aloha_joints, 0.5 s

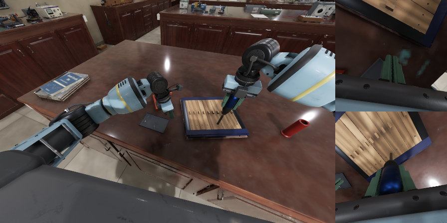R joints 115 31 -79 84 -94 99 -118, 575 -176 177, -1 0 -100, -17 -99 0, 35. L joints 88 23 -61 86 71 -88 -11, 557 66 65, 2 -31 -95, -91 -40 12, 2. Torso joints 384. Base. Head 12 50. Camera 198 16 522, 64 13 -76, 20 -98 0
[1.544, 0.398, -1.058, 1.506, 1.235, -1.530, -0.199, 0.02, 2.004, 0.546, -1.377, 1.474, -1.637, 1.723, -2.055, 0.32, 0.384, 0.000, 0.000, 0.000, 0.202, 0.866]

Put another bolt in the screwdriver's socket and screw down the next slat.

[1.450, 0.312, -0.895, 1.409, 1.234, -1.431, 0.636, 0.03, 1.998, 0.550, -1.379, 1.476, -1.641, 1.716, -2.057, 0.23, 0.383, 0.000, 0.000, 0.000, 0.201, 0.866]
